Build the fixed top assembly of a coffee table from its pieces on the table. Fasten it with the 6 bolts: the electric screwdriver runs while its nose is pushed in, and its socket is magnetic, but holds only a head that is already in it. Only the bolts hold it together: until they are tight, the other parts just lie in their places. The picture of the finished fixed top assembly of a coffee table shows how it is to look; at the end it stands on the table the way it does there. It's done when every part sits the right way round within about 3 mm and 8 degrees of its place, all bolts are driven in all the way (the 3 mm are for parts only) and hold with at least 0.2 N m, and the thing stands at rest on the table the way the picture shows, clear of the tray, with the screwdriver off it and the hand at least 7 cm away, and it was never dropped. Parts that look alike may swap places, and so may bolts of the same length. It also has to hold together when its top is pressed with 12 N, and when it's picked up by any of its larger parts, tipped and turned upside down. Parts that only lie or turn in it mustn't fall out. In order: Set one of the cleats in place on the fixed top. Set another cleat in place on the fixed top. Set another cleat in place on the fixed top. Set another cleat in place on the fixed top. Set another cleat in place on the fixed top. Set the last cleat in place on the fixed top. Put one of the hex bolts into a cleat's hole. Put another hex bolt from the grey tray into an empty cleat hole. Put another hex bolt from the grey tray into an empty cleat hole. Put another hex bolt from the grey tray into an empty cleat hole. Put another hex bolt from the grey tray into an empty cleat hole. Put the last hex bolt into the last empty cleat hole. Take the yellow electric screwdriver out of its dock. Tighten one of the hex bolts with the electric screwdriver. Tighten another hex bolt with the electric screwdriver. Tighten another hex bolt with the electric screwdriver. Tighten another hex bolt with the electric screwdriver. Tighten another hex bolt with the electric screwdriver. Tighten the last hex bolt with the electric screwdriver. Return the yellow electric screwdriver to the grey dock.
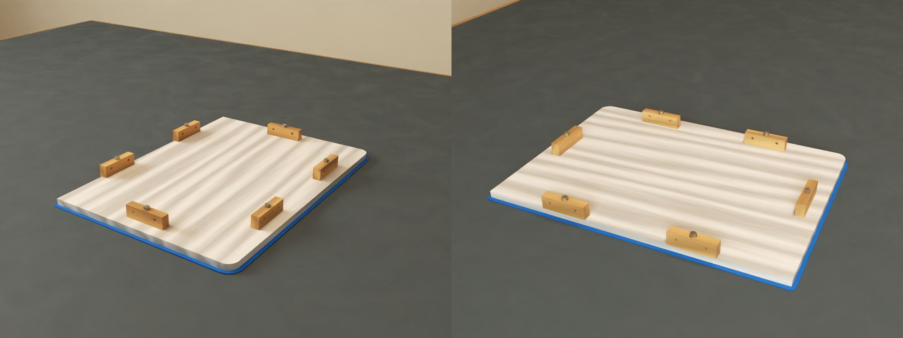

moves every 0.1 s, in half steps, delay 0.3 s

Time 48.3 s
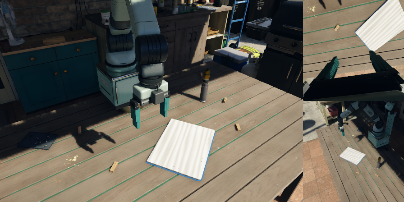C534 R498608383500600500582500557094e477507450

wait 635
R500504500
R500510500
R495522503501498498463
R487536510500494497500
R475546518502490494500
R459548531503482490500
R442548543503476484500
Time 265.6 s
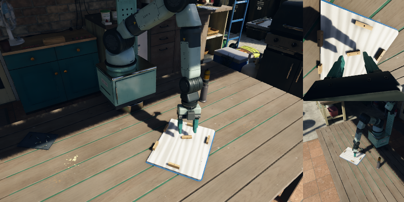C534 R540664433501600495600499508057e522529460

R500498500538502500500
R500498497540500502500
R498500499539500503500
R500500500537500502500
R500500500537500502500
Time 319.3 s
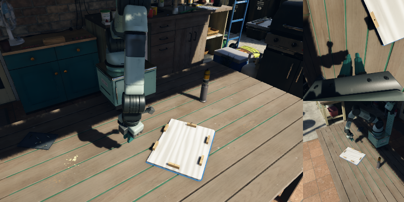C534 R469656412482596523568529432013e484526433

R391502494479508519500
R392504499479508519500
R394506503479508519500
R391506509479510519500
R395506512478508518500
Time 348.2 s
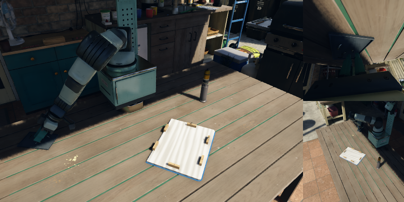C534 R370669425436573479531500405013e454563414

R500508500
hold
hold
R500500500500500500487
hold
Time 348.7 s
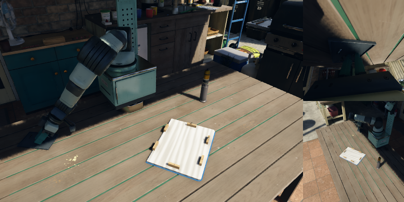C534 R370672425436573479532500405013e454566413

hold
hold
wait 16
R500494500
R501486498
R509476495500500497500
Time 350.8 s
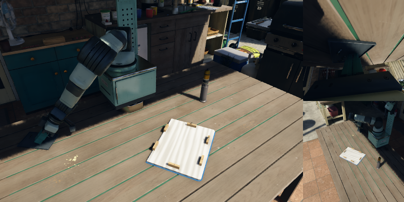C534 R370672425436573479532500405006e454566413

R520464485498502493500
R540462470497504487500
R561464457494504482500
R577470450492506478500
R586476446493508476500
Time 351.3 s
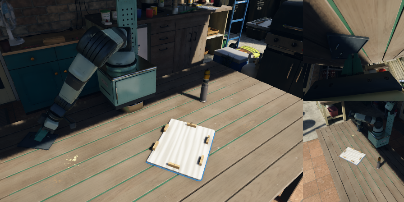C534 R377664420440577478530496405006e456554416

R591482445495508475500
R596486446493508474500
R597488451493508474500
R598490453495508475500
R601492456496508473500
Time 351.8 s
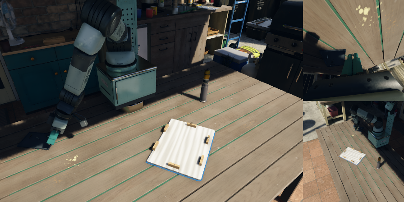C534 R399658408456587477522485403006e460534424

R604494458496508473500
R604494461495508475500
R604496464495508475500
R606496468497510475500
R607496471497510475500
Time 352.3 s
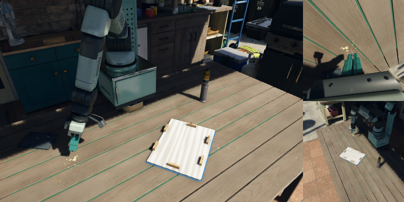C534 R430656396477594476508477403006e462524431

R608498475497508475500
R610500479497508475500
R609500483499510476500
R609500486500510474500
R607500489500508474500
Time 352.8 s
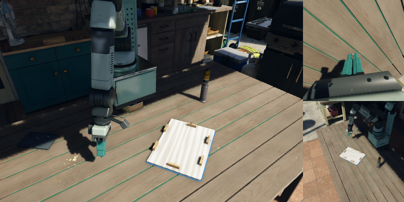C534 R460655389497597475494475403006e463522433

R610500492500508474500
R611502498500508474500
R609502499500508474500
R610502502500510474500
R611504506502510476500
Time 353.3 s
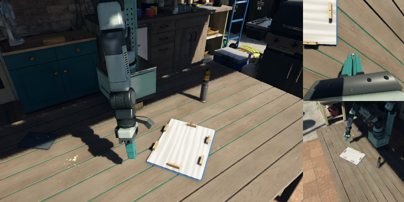C534 R487656388516596476482479404006e464524431

R610506510502508476500
R611508516502508476500
R608508519502508476500e505540475
R607510521503508474500
R605512524505508475500
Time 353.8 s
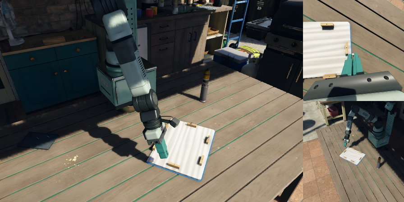C534 R520657391537590475468487406006e465532426

R595514523503506477500
R579518523504506480500
R559524517503504484500
R535524511502502491500e507542485
R515520504
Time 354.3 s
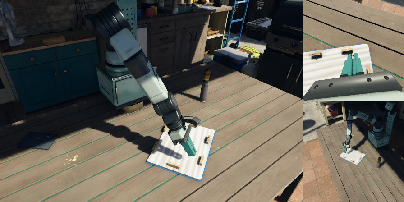C534 R544661397552582476461498408006e466546419

R504514501
hold
hold
hold
hold
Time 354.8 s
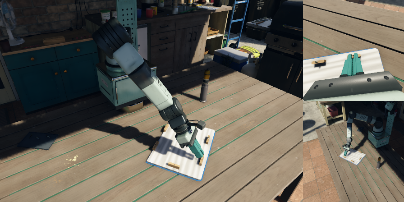C534 R548665399555580476460500408006e468552417

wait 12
R500500500498500499500
R500502500
R500504500497500500500
R500504500
R500504500
R500504500
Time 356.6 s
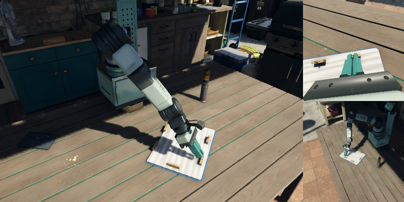C534 R548665399555580475460499408006e467553416

hold
R500504500
hold
hold
hold
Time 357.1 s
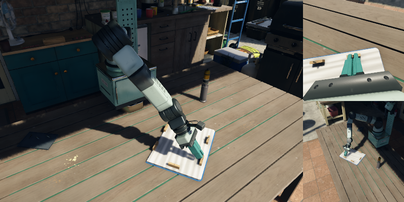C534 R548666399555580475460499408006e467554416

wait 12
R500500500
R500498500498500499500
R502496501497500497500
R501498498497500497500
hold
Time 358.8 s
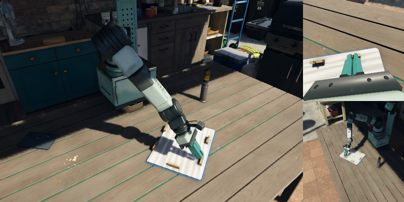C534 R548666399555580475460498408006e467554416

R500502500
hold
R499504502
hold
R500504500
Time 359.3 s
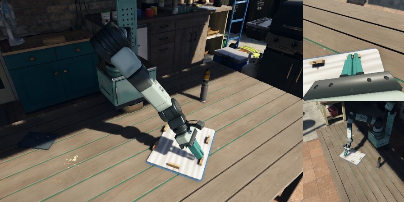C534 R549666399556579474460498408006e466555416

R500504500500500500500
hold
hold
hold
hold
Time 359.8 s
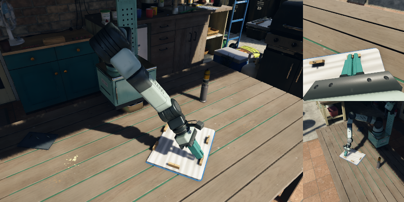C534 R549666399556578474460498408006e465556415

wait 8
R500500500
R500498500
R500496500500500500500
hold
hold
hold
R501502498
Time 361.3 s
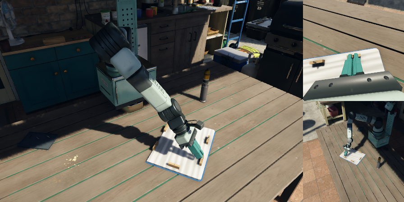C534 R548666399556578474460498408006e465556415

hold
R500504500
hold
R498502499
hold
hold
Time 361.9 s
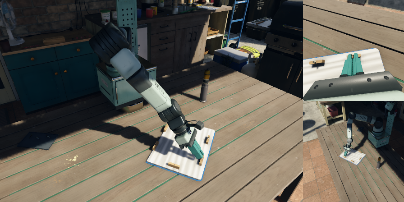C534 R549667399556578474460498408006e465556415

hold
R500500500
R500502500
R500504500
R500506500
R500506500
R500508500
R500506500
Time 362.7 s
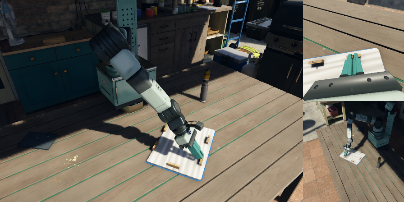C534 R548667399556578474460498408006e465557415

R500506500
hold
hold
hold
hold
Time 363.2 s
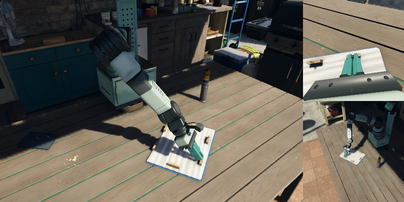C534 R548669399556578474460498408006e465559415

hold
hold
R500500500500500500515
R500500500500500500507
hold
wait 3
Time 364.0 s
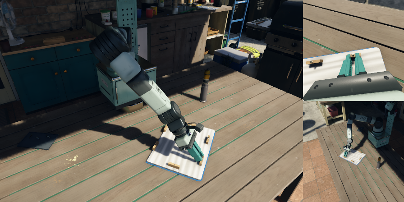C534 R548669399556578474460498408013e465559415

hold
hold
hold
hold
hold
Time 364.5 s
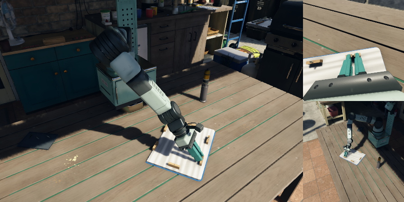C534 R548669399556578474460498408013e465559415

hold
hold
hold
hold
hold
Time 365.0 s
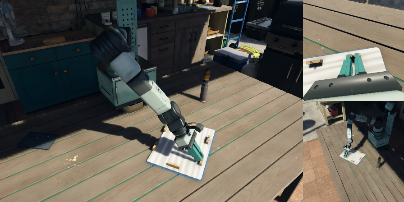C534 R548669399556578474460498408013e465559415

hold
hold
hold
hold
hold
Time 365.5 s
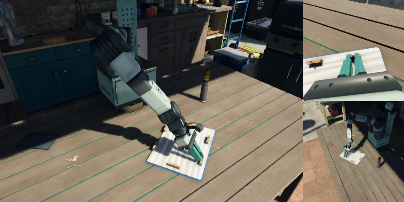C534 R548669399556578474460498408013e465559415

hold
hold
hold
hold
hold
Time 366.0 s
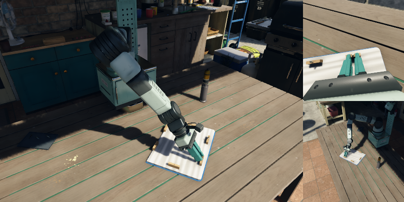C534 R548669399556578474460498408013e465559415

hold
hold
hold
hold
hold
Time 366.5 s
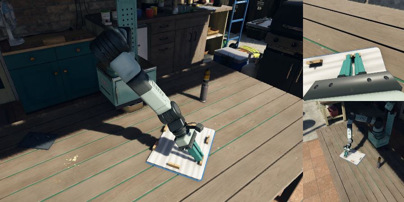C534 R548669399556578474460498408013e465559415

hold
hold
hold
hold
hold
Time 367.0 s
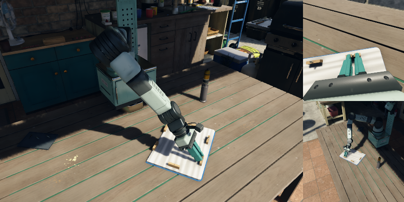C534 R548669399556578474460498408013e465559415

hold
hold
hold
hold
R499492502
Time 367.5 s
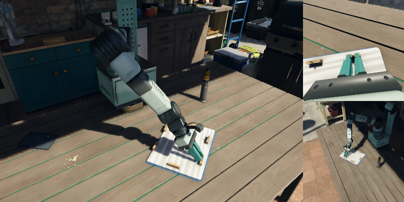C534 R548669399556578474460498408013e465559415

R496482499
R481472492495496503500
R462468487491492508500
R438470481488488511500
R418474474483484514500
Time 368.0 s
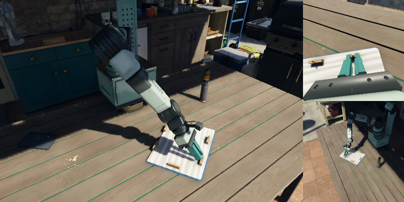C534 R547665398556578473461496408013e464555416

R407482475482482516500
R398486476480482518500
R397488480481480520500
R395490483481480520500
R394492488482480519500
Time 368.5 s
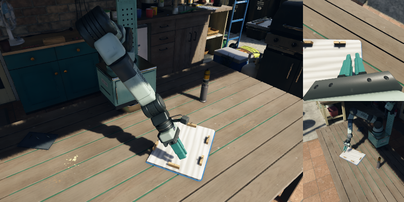C534 R525659392550581468477477406013e452543420

R394494491482482519500
R394494493484482520500e461472525
R393496495482480522500
R395498499484480520500
R392498502485482521500
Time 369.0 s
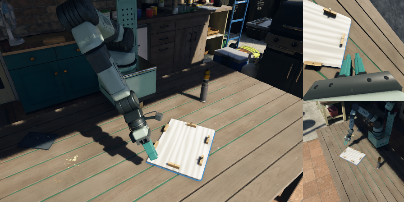C534 R495657388541583462500458409013e439535426

R391496507484482523500
R393498508484480523500
R392500512487480523500
R395498515487482523500
R392500518487480523500
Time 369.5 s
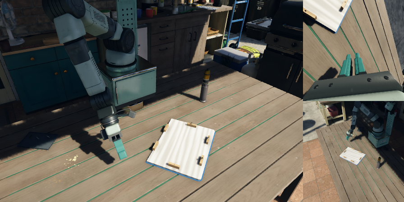C534 R466656388532584455526447419013e426531434

R395500520487480523500
R394500525488482524500
R395500528488480524500
R401500530488480524500
R397500534488482524500
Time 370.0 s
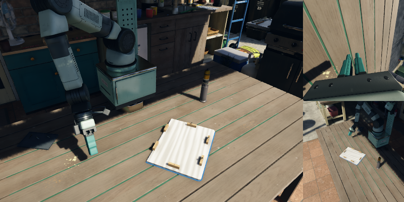C534 R437656393523583450551446434013e413528443

R397502537490482525500e469500532
R401502538490480525500
R403502542490480525500
R402504547491482526500
R408506546491482526500
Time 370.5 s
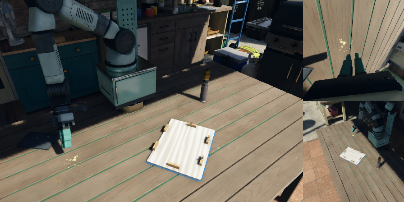C534 R410656402514582444574454451013e403528453

R408508549491482526500
R409508555493482528500
R411508559493482528500
R413510558493480528500
R415514560493480528500
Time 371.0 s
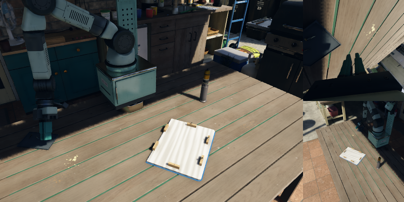C534 R384657415505579438591471469013e394531461

R423518556493484528500
R431522552494486526500
R446526544496488520500
R465528531499492514500
R482528516
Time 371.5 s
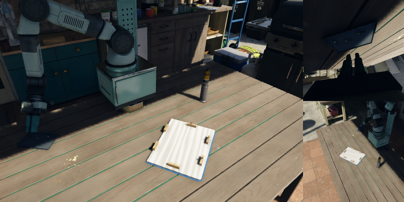C534 R362662430496574433599494487013e385539470

R493520505
R499510502500500500500
hold
hold
hold
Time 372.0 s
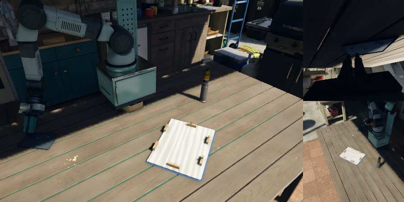C534 R357667434494573432600500491013e381545471

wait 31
R500504500
R500508500
R500512500
R500514500
R500512500
R500510500
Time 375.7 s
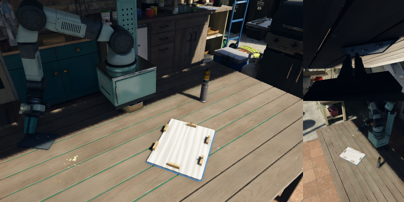C534 R357669434494573432600500491013e380547471

R500508500
hold
hold
R500500500500500500487
hold
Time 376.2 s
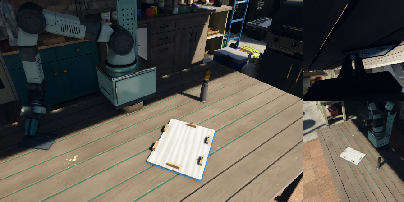C534 R357672434494573432600500491013e379549471

hold
hold
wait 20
R500496500
R500488500
R505480497502500501500
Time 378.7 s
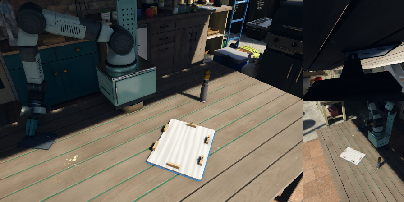C534 R357672434494573432600500491006e379549471

R516468490505498504500
R532462477508494509500
R551464467511492515500
R567472459516490518500
R580478457519488521500
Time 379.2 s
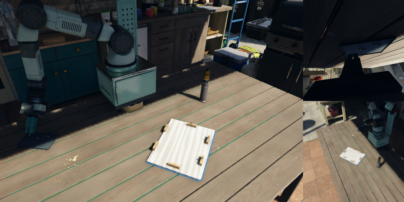C534 R361665432492575434600504493006e384541468

R584484458522486521500
R591486455523486522500
R591488458523486522500
R590488465522486521500
R592490467523484519500
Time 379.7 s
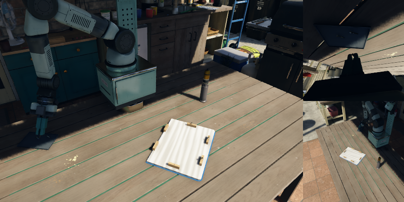C534 R382659421484583447597523507006e406530448

R592492470523484519500
R597494471523486519500
R597496476524486517500
R599496477524484517500
R600496479526484516500
